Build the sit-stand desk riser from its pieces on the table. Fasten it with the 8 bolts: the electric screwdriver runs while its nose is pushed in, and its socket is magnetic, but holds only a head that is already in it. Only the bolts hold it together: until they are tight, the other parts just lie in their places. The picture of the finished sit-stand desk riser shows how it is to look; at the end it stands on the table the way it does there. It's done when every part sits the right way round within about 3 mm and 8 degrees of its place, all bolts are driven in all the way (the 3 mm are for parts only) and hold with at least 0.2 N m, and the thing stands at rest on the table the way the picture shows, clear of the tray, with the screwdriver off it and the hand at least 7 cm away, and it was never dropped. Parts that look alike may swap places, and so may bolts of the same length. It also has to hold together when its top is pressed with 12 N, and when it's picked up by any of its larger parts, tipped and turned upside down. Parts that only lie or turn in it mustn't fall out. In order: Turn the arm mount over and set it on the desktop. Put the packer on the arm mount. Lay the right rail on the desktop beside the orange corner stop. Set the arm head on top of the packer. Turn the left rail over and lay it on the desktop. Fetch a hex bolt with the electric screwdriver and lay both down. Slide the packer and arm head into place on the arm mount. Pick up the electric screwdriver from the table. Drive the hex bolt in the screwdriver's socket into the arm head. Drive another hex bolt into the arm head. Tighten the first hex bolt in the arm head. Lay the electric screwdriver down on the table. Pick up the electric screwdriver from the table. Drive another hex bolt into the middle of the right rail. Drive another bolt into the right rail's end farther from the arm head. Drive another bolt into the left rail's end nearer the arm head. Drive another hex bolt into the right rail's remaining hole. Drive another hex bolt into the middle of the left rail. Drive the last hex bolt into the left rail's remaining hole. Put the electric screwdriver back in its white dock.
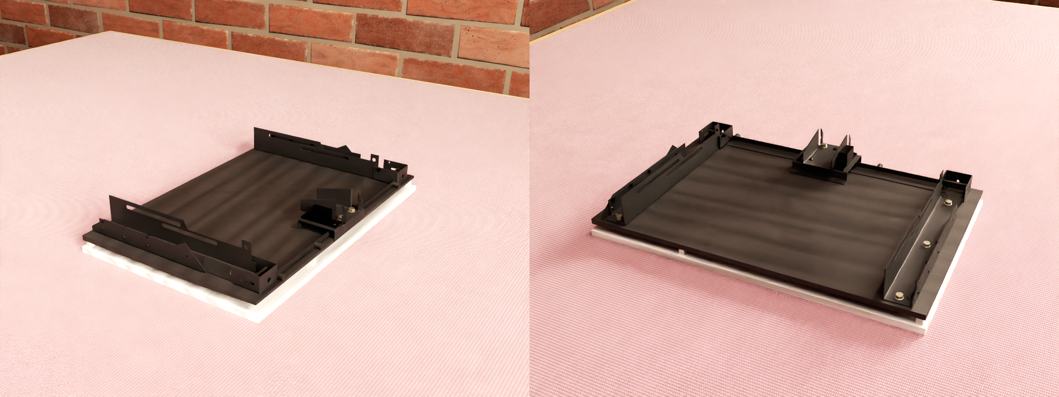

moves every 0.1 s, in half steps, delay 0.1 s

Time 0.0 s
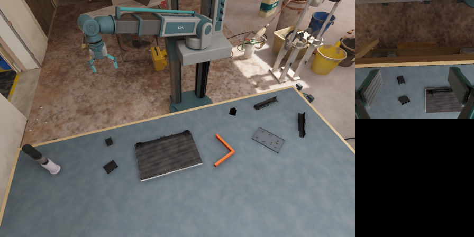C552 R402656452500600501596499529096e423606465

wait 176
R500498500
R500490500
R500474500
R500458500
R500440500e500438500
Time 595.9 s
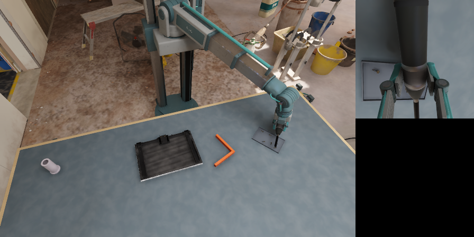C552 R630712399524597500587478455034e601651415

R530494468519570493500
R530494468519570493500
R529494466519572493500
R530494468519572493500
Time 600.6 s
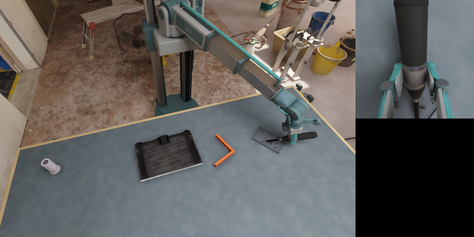C552 R644714383533594497497498400034e607656401

R472498500
R472496502500502498500
R474496502500504498500
R474498504500506498500
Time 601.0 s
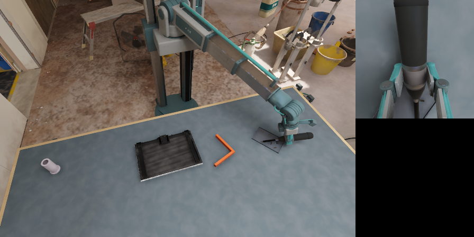C552 R639715383533594497496498400034e603656402

R471498508500506500500
R468498517
R467498523
R469498525
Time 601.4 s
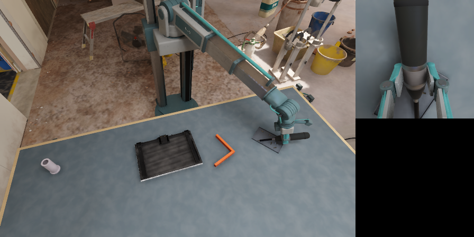C552 R635715384533594496493498400034e599656403

R476498519
R486498512
R493498507
hold
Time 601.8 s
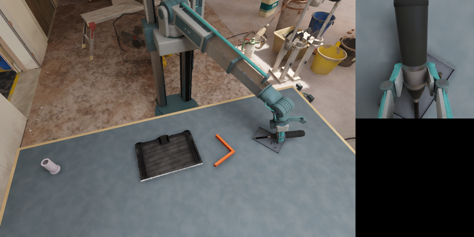C552 R631715387533594496493498400034e595656407

hold
hold
hold
hold
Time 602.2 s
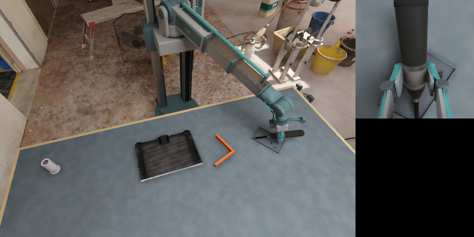C552 R631715388533594496493498400034e595656407

hold
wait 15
R498498500
R495500497502506500500
R492502489502512502500
